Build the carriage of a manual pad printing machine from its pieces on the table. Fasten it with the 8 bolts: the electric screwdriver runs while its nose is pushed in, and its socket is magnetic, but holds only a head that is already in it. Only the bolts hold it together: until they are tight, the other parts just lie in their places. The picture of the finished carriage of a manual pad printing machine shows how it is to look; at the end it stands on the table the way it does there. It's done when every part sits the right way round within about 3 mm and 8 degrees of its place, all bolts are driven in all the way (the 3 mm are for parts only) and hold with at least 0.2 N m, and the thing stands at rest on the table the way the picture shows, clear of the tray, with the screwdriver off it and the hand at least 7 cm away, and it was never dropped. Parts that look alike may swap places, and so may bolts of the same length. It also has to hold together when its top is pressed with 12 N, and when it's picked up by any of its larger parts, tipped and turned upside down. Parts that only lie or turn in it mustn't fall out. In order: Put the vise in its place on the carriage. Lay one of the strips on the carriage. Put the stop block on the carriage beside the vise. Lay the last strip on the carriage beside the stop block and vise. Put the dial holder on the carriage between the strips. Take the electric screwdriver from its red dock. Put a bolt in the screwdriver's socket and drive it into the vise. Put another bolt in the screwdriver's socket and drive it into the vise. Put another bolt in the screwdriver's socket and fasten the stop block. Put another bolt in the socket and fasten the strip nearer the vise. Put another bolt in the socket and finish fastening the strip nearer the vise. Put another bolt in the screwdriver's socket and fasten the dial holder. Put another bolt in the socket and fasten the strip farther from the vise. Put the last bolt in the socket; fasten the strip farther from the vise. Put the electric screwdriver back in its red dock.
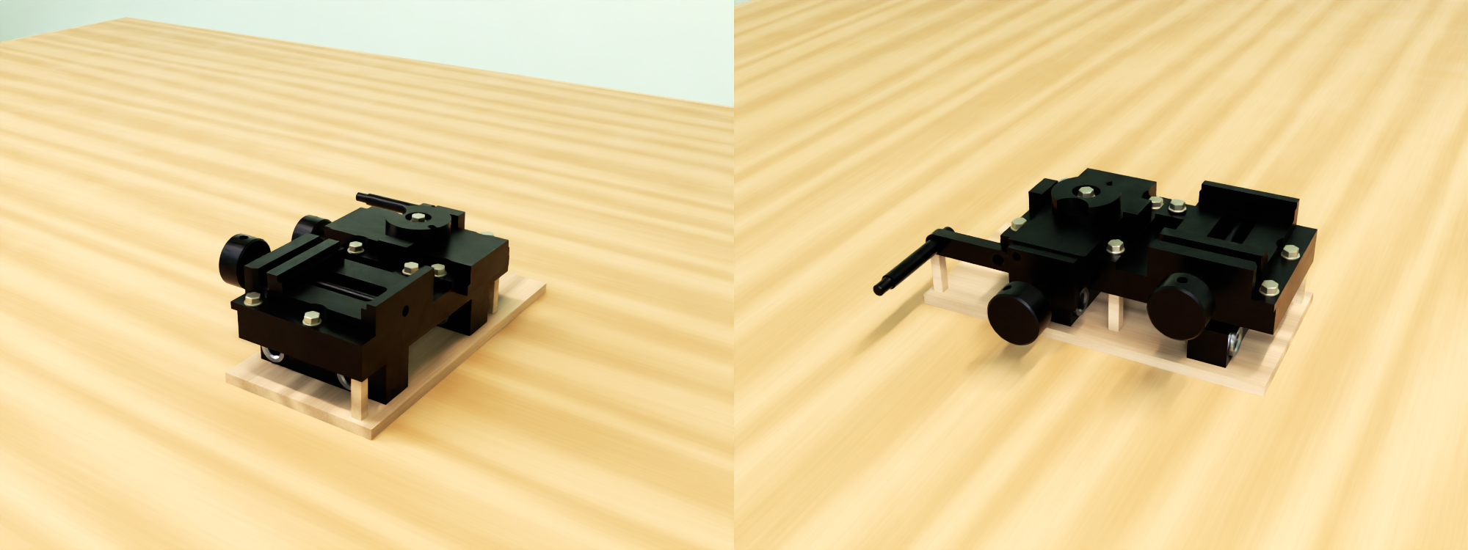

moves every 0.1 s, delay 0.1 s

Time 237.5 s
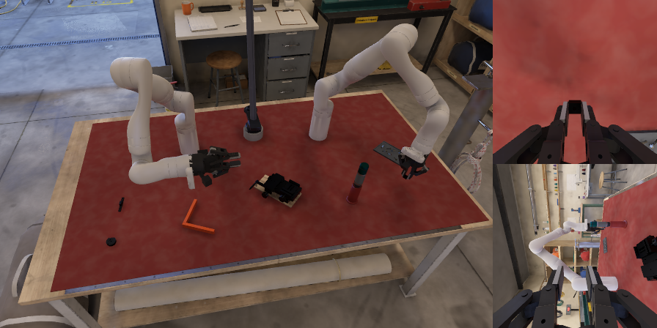C545 R489695449599500517500600500031e411626473 L671759489499600500436499577016e625621515

L473473501498503508500
L459473503498504512500
L451474503497505514500e492485521
L449476502497505515500
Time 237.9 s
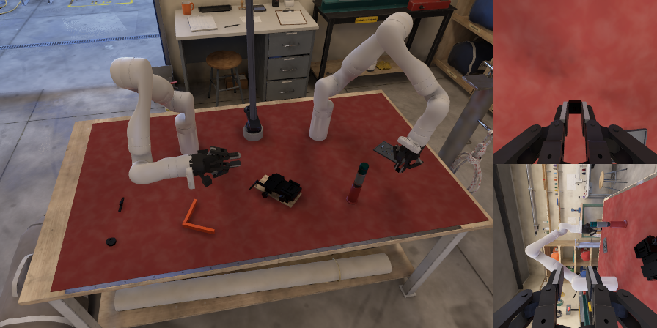C545 R489695449599500517500600500031e411626473 L656747490485599497441493580016e621613524

L448477502497505516500
L449476502496505515500
L449475501495505515500
L449476501496504515500
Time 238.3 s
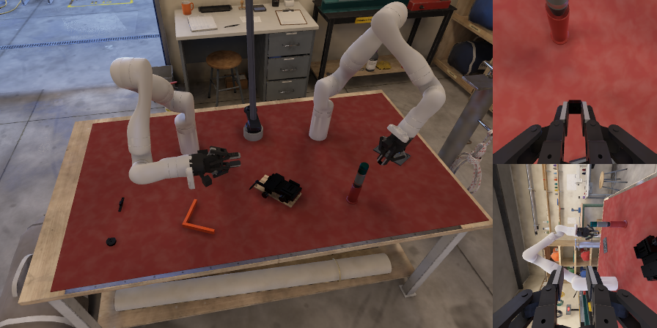C545 R489695449599500517500600500031e411626473 L634737491464593494449486585016e618608533

L449476500496504516500
L448477499495504516500e496496508
L449477496494505516500
L449477494494504516500
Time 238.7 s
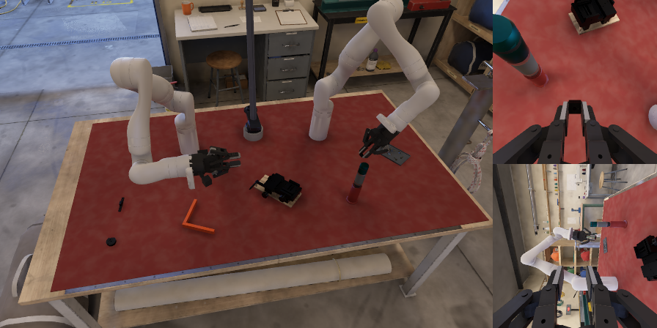C545 R489695449599500517500600500031e411626473 L612727491445583491458482589016e616606537

L450478492494504516500
L450478490493504516500
L450478487493504516500
L450479485493503516500
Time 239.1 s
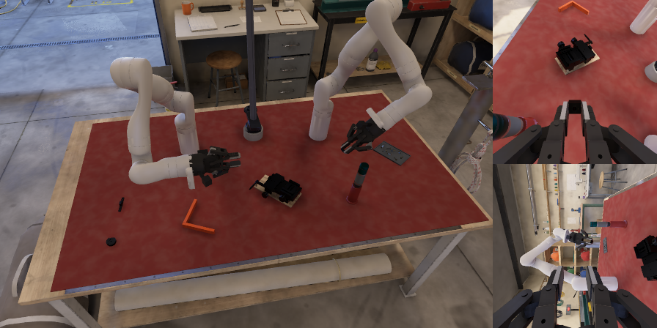C545 R489695449599500517500600500031e411626473 L591717487427567488468482593016e615606538

L451480482493503516500
L452481480493503517500
L452484476492502516500
L453485474492502516500e506513475
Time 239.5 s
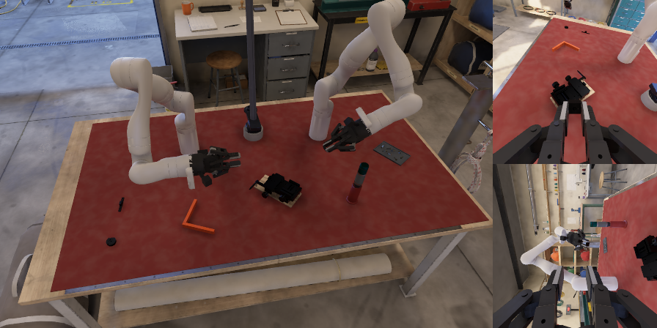C545 R489695449599500517500600500031e411626473 L570709479413548486476485596016e618608533

L453486473492502516500
R502500500 L454487472492501516500
R510500501 L454486472492500516500
R519499504 L455485472492500515500
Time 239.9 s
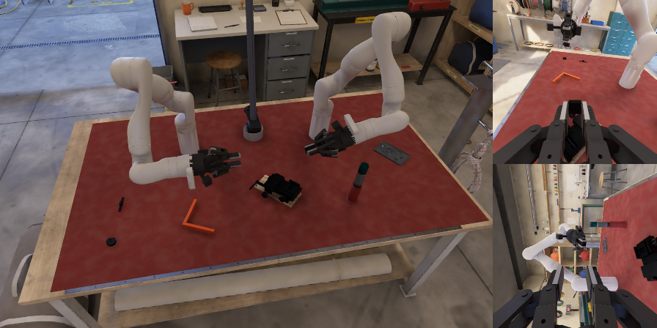C545 R491695449599500517500600500031e411626473 L551703468405526485482491598016e620615521

R526499506 L456485472492500515500
R529499506 L458485472492500515500
R530499506 L465488476493499513500
R527500505 L475492482495499509500
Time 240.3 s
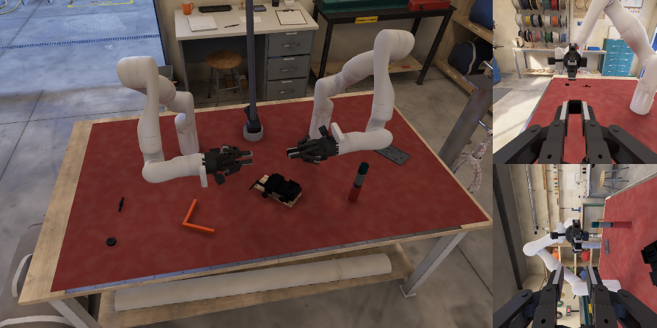C545 R503695452598500517500600499031e417625473 L533696457401505484484498599016e620624508

R522500504 L487497490497499505500
R517500503
R509500501
hold
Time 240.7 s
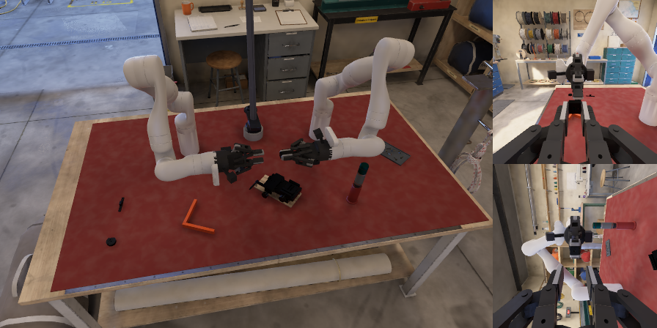C545 R510695453599500517500600500031e421625473 L530695454401500483483500599016e620627505

hold
L500500500
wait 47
R502500501
R513499502
R524499503500499499500
